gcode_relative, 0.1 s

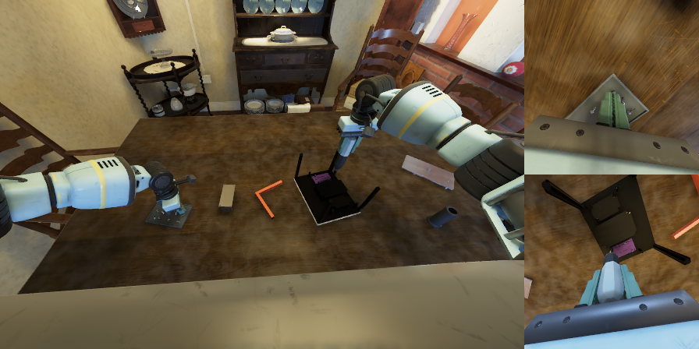R 601 -339 206, 0 0 -100, 0 100 0, 33. L 499 291 15, 0 0 -100, -95 -33 0, 2. Base. Camera 144 -5 629, 64 -4 -76, -6 -100 0

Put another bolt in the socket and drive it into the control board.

T1 G91 G1 X0.0 Y0.0 Z0.0 A0.0 B0.0 C0.0 S22.3
T2 G91 G1 X-1.0 Y0.1 Z3.0 A0.0 B0.0 C0.0 S0.2
